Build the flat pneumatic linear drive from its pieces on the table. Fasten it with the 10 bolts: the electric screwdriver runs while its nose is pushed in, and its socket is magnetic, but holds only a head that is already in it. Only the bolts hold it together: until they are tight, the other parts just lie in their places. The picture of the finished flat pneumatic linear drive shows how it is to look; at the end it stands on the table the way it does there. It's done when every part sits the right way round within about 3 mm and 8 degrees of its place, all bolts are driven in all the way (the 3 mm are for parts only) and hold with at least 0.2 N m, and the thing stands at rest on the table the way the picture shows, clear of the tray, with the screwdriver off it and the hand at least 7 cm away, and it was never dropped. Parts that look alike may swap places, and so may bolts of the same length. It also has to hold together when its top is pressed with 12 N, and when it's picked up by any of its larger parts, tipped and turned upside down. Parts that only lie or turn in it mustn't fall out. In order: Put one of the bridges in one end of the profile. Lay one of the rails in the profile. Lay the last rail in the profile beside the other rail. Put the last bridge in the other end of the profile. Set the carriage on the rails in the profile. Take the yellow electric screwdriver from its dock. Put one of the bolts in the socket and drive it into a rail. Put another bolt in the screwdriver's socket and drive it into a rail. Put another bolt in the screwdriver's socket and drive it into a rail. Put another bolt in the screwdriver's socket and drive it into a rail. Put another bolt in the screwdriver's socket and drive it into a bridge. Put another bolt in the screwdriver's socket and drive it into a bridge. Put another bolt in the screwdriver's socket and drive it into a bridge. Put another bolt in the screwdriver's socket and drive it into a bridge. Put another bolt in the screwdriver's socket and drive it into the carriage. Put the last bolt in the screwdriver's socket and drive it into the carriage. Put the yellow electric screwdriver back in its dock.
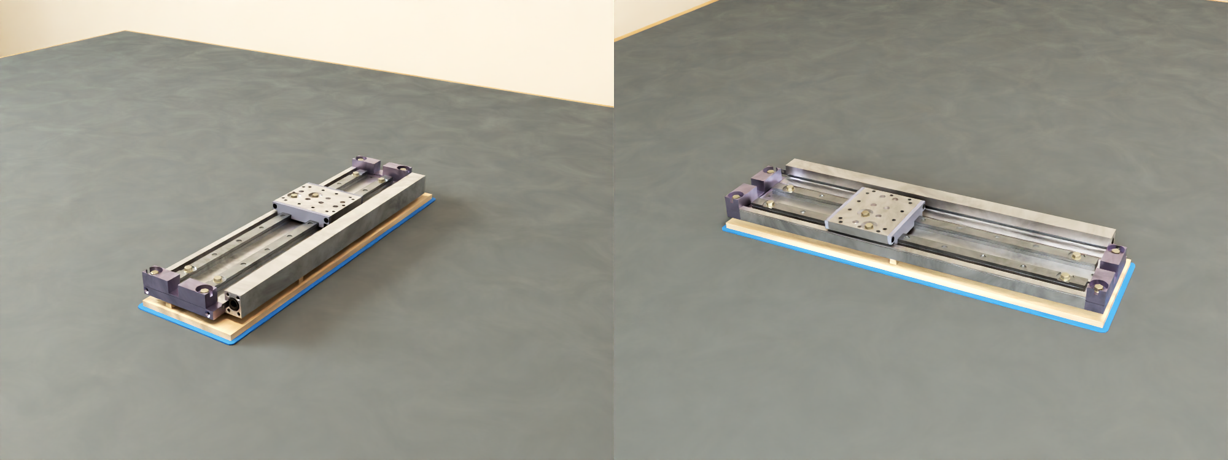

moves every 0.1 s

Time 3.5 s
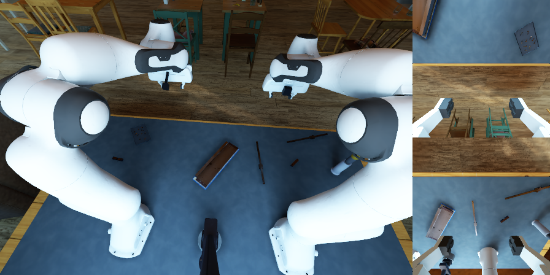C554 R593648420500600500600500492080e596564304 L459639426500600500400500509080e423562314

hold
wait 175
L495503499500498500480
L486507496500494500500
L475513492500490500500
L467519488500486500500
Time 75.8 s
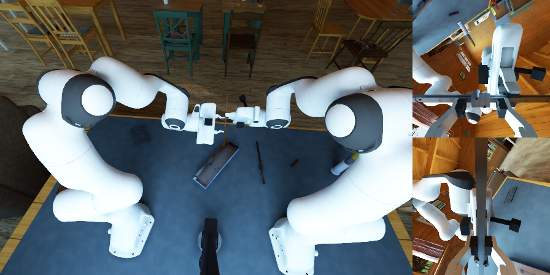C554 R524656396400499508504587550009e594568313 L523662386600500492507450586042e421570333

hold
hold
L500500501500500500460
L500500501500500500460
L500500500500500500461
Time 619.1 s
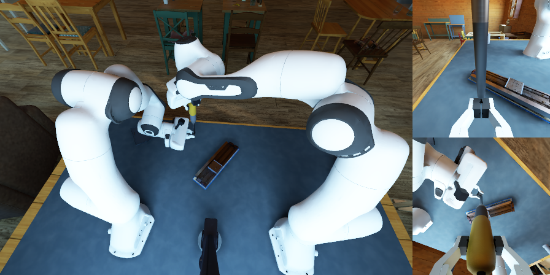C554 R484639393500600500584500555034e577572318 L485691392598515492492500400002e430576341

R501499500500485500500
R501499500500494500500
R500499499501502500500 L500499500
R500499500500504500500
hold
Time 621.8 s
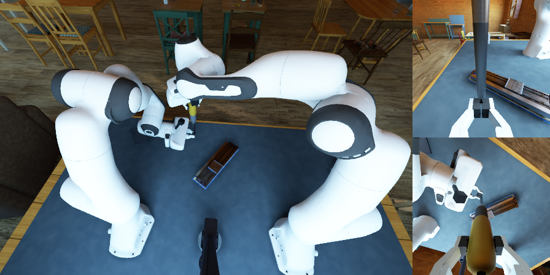C554 R485639393499600500593500537034e577572316 L485691392598515492492500400002e430576341

R500500500500514500500
R500500500500513500500
R500499500500513500500
R501499500500513500500
R501499500500513500500
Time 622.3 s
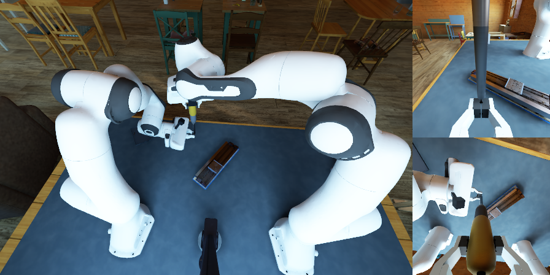C554 R485639393499600500599501511034e577571316 L485690392598515492492500400001e430576341

R500499500500513500500
R499499500500514499500
R500499500500514500500
R501499500500513500500
R500499500500513500500
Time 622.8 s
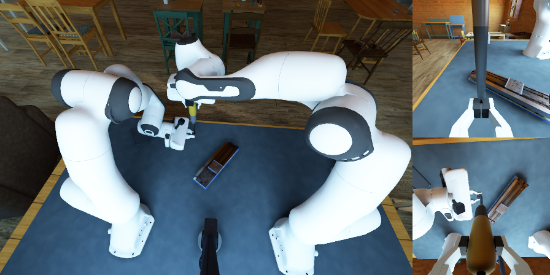C554 R485639393499600500599501485034e576571315 L485690392598515492492500400002e430576341

R499499500500513500500
R500499500500514500500
R501499500500514500500
R500499499500513500500
R500499499500511500500
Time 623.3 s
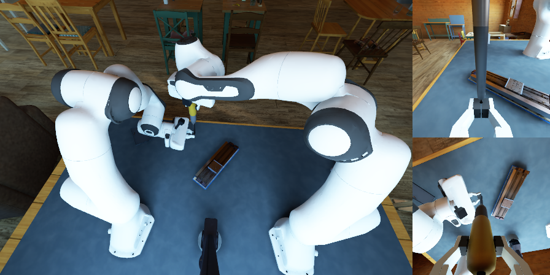C554 R485639393500600500593500462034e575571314 L485690392598515492492500400001e430576341

R500499500500504500500
R500499500499497500500
hold
R500499500
hold
hold
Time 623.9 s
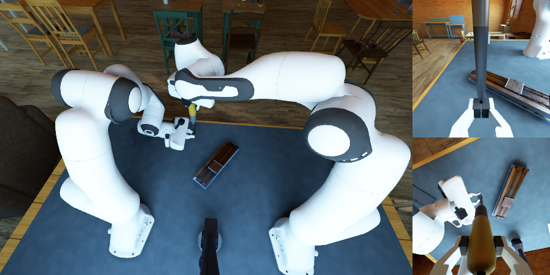C554 R485639393500600500591500459034e575571315 L485690392598515492492500400002e430576341

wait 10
L500500500500500500514
L500500500500500500507
hold
hold
L500501500
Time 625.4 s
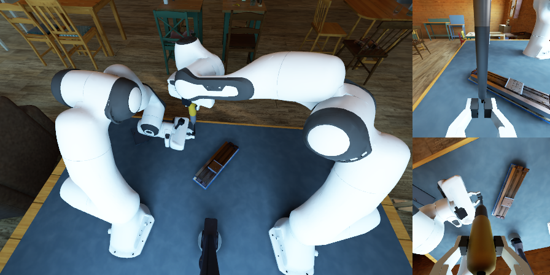C554 R485639393500600500591500459034e575571315 L485691392598515492492500400008e430576341

L500506500
L499511500
L499512500
L499510500
hold
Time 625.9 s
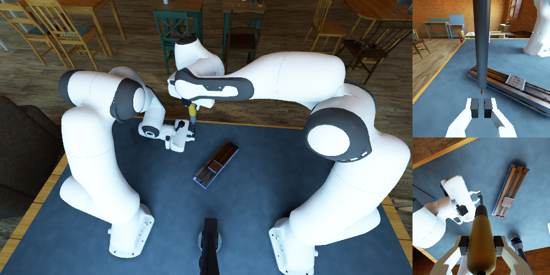C554 R485639393500600500591500459034e575571315 L485695392598515492492500400008e431579344

hold
L500500500
hold
hold
hold
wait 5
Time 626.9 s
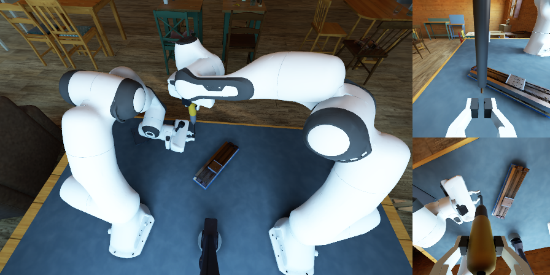C554 R485639393500600500591500459034e575571315 L485696392598515492492500400008e431579345

hold
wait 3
R505499499
R516498497
R524501490
R526508478
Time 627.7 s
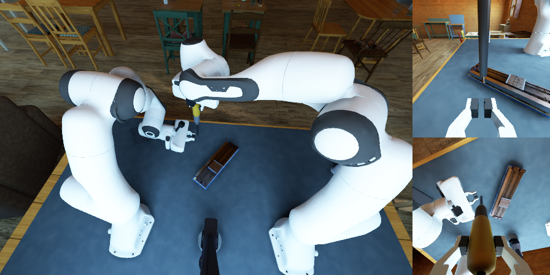C554 R491639391499600500591500459034e578568310 L485696392598515492492500400008e431579345

R526514467
R526516462
R526518459500500499500
R527519457
R526519458
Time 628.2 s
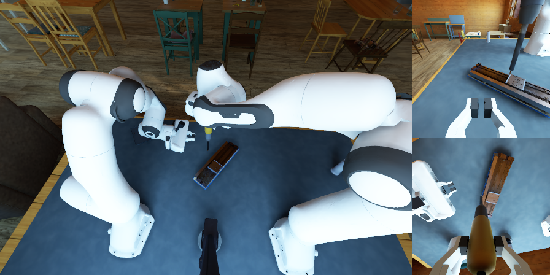C554 R505649371499600500591501459034e583561286 L485696392598515492492500400008e431579345

R524520461
R520521469
R513520480
R507519490
R502518496
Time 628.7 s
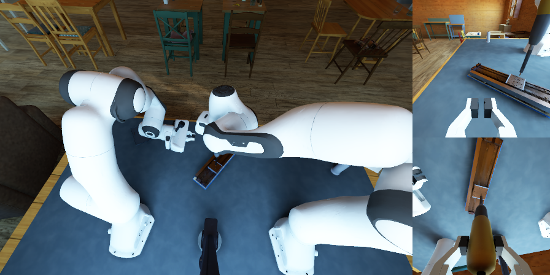C554 R514660357500600500591500459034e585560274 L485696392598515492492500400008e431579345

R499514499
hold
R500500500
hold
hold
hold
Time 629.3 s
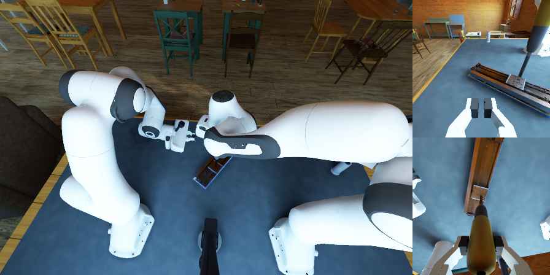C554 R514664357500600500591500459034e584560276 L485696392598515492492500400008e431579345

hold
hold
hold
hold
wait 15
R499500500
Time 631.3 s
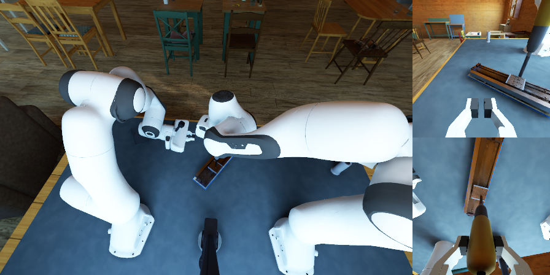C554 R514664357500600500591500459034e584560276 L485696392598515492492500400008e431579345

R499501500
R500502501
R500502501
hold
R499500500
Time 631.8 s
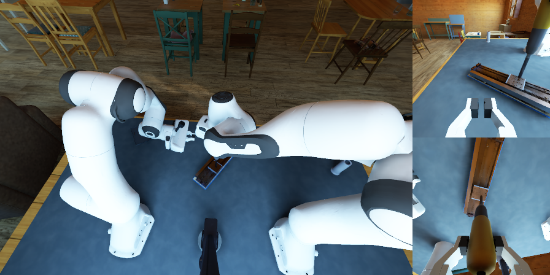C554 R514665357500600500591500459034e584560277 L485696392598515492492500400008e431579345

R500501500
R500501499
R500501499
R499500500
hold
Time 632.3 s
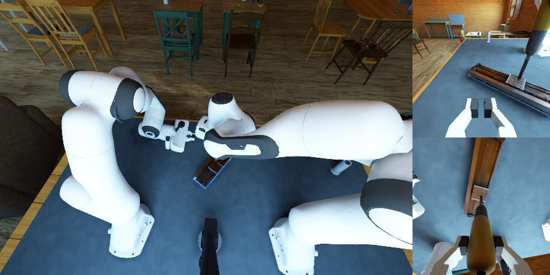C554 R514666357500600500591500459034e584560277 L485696392598515492492500400008e431579345

hold
hold
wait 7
R500500500 L496499500
R500502500 L486499502
R500503500 L473499505498499502500
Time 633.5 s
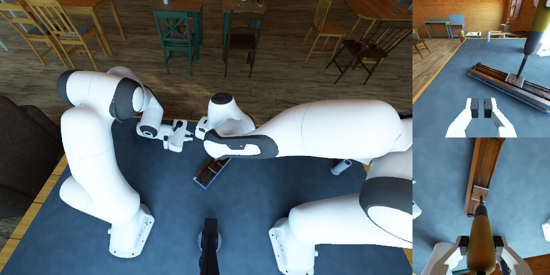C554 R513667357500600500591500459034e584560278 L481695393598516492492500400008e430579345

R500503500 L461501508493499508500
R499503500 L454503511489497514500
R500502500 L451507514485495520500e494490488
R500502500 L450510516482493524500
L451511517482491526500
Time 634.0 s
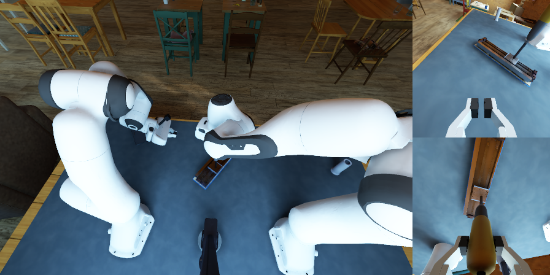C554 R513668357500600500591500459034e583560279 L455699399589544493506473404008e425575341

R500503500 L451513518483489526500
R500503500 L453513518485488526500
R501504500 L451513517486486526500
L450511518487485526500
L448510519488483526500
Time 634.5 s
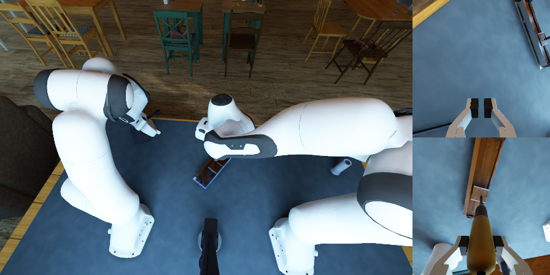C554 R514669357500600500591500459034e583560280 L431705407565575495541459418008e425574339

L448511518490482525500
L447511518492481525500e512508509
R500503500 L446511520493481525500
L446510521495480525500
R500504500 L448510519497479525500
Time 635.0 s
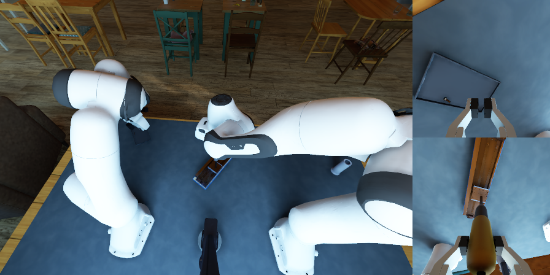C554 R513669357501600500591499459034e583560280 L402710417528596497581475447008e430579344

L455512516499480524500
L466517512500484519500
R501503499501500501500 L477520507500490513500
L489520503501496506500
L497516501
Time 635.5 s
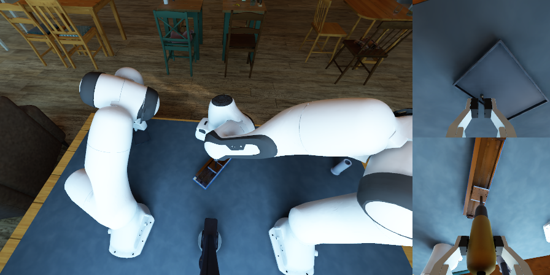C554 R514669357500600500591500459034e583560280 L386719422500600499595499470008e437590353

hold
R500503500 L501502500
hold
hold
R500503500
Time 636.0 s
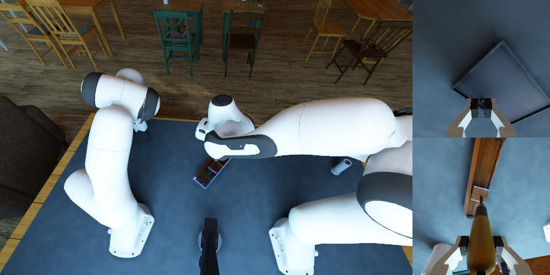C554 R514669357500600500591500459034e583560280 L386721422500600500595500469008e437591354

hold
hold
hold
hold
hold
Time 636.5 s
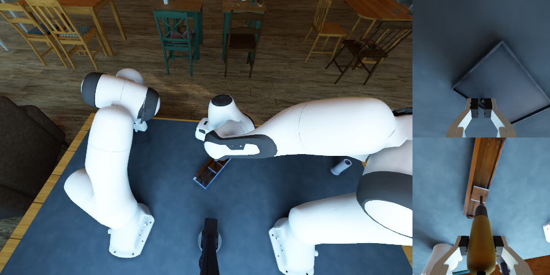C554 R514669357500600500591500459034e583560280 L386721422500600500595500469008e437591354

R501503499
hold
R500503500
hold
R499503500
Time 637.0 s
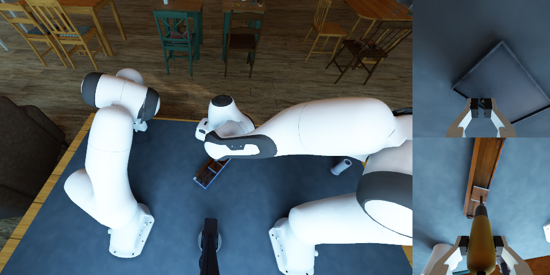C554 R514669357500600500591500459034e583560280 L386721422500600500595500469008e437591354

R500504500
hold
hold
R499503500
hold
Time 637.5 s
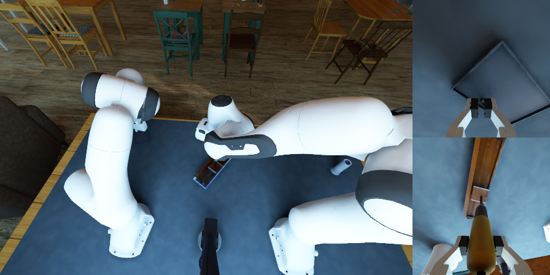C554 R513670357501600500591499459034e583560280 L386721422500600500595500469008e437591354

R500504500
hold
hold
hold
hold
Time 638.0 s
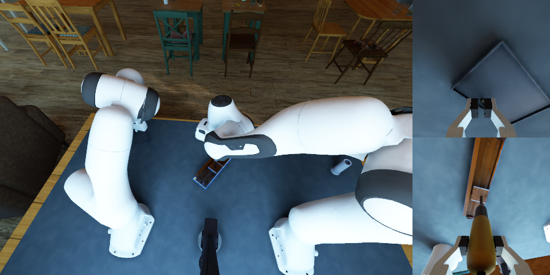C554 R514670357500600500591500459034e583560281 L386721422500600500595500469008e437591354

hold
hold
hold
hold
hold
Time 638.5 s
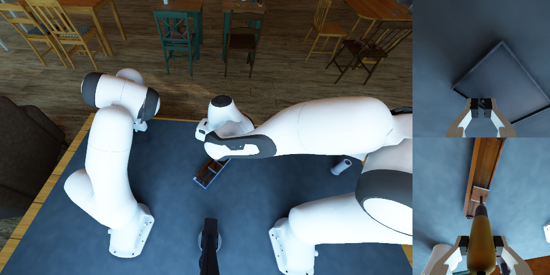C554 R514670357500600500591500459034e583560281 L386721422500600500595500469008e437591354

hold
hold
hold
hold
hold
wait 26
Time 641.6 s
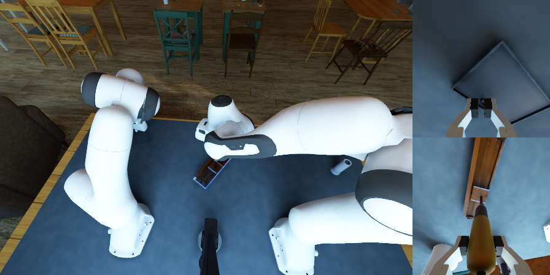C554 R514670357500600500591500459034e583560281 L386721422500600500595500469008e437591354

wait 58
R500502500 L500501500500499500500
R500498500 L500504499
R500494500 L500506498500499500500
R500489500 L499505498
R499479501 L499503499
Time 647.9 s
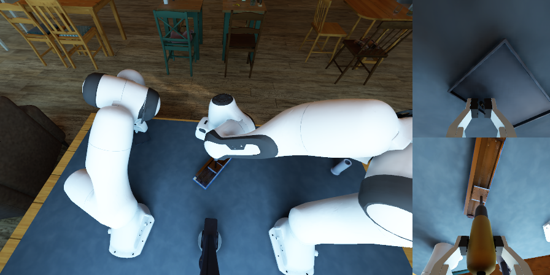C554 R514667357500600501591501459034e584560279 L386723422500600500596500471008e437592355

R499470502 L499502500
R495469508 L500502500
R487471520
R482476531 L500501499
R478478537
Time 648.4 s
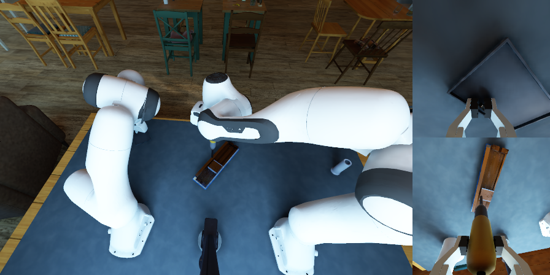C554 R508652367500600500591500459034e584560280 L386723422500600500596500471008e436592355

R476479539 L501501500
R477479540 L501502501
R478480539
R478480539
R477483534 L500500500
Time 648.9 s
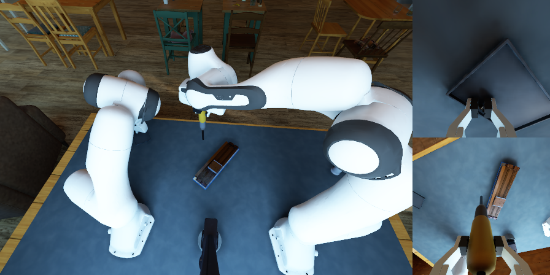C554 R495641388500600500591500459034e580565303 L386724422500600500596500471008e436593356

R476488525
R476494514
R480498506e494510518
R486500502
hold
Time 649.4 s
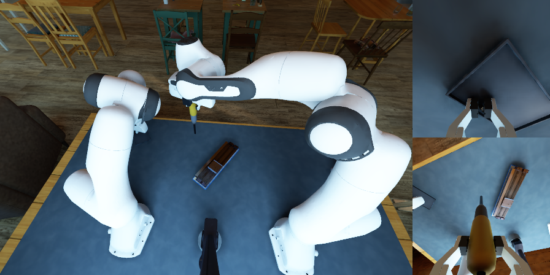C554 R485639393500600501591500459034e576571315 L386724422500600500596500471008e436593356

hold
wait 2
L500500500500500500492
hold
hold
R499499500
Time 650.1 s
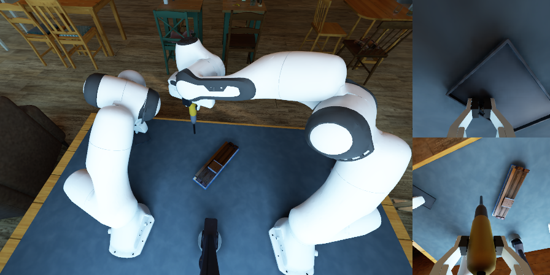C554 R485639393500600501591501459034e576571315 L386724422500600500596500471006e436593356

hold
hold
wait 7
L501497500
L502491500
L503489501500507500500
